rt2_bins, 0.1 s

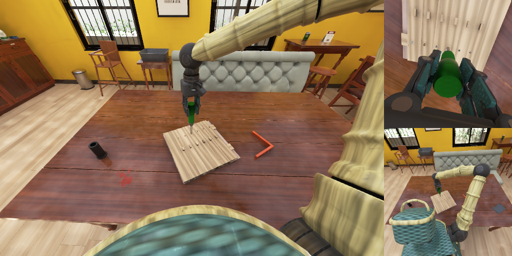R 629 -114 187, 0 0 -100, -14 99 0, 36. Base. Camera 130 -17 550, 71 -14 -69, -20 -98 0

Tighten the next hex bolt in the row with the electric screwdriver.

0 128 128 128 128 128 128 255 128 128 128
